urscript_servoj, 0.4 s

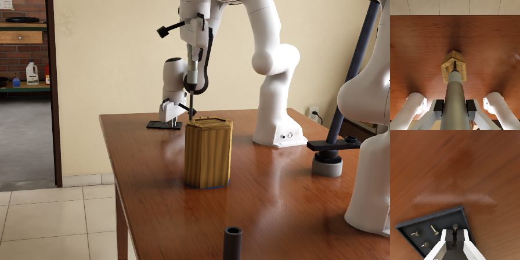R joints -53 25 13 147 -31 11 28, 416 -593 16, 0 0 -100, 61 79 0, 4. L joints -47 -10 82 109 10 72 33, 488 2 406, 1 0 -100, 0 -100 0, 31. Camera 859 1435 626, -25 -92 -29, -97 25 3
servoj([-0.9186, 0.4286, 0.2338, 2.5629, -0.5428, 0.1896, 0.4862]) # right
rq_move(241) # right
servoj([-0.8137, -0.1726, 1.4363, 1.8963, 0.1698, 1.2593, 0.5674]) # left
rq_move(156) # left

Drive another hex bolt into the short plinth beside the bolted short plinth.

rq_move(244) # right
servoj([-0.8411, -0.1585, 1.4704, 1.9047, 0.1567, 1.2472, 0.5763]) # left
rq_move(186) # left
